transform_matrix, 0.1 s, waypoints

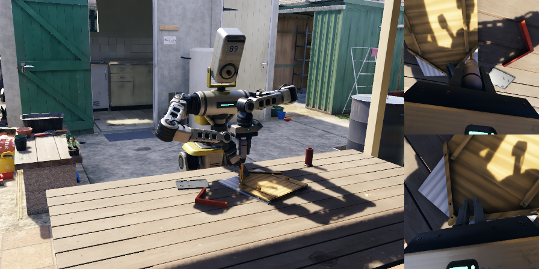R 329 6 35, 24 52 -82, 90 -43 0, 11. L 420 -74 177, 0 0 -100, 0 -100 0, 32. Base. Camera 1786 -891 666, -88 40 -25, 41 91 3
right matrix: 0.350 0.905 0.244 0.329 0.740 -0.426 0.521 0.006 0.575 -0.002 -0.818 0.035; gripper: 0.011
left matrix: 1.000 0.000 -0.001 0.420 0.000 -1.000 0.005 -0.074 -0.001 -0.005 -1.000 0.177; gripper: 0.032
base: 0.000 0.000 0.000

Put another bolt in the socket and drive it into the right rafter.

right matrix: 0.347 0.907 0.239 0.329 0.741 -0.421 0.523 0.006 0.575 -0.005 -0.818 0.034
left matrix: 1.000 0.001 0.004 0.420 0.001 -1.000 -0.003 -0.074 0.004 0.003 -1.000 0.176; gripper: 0.022
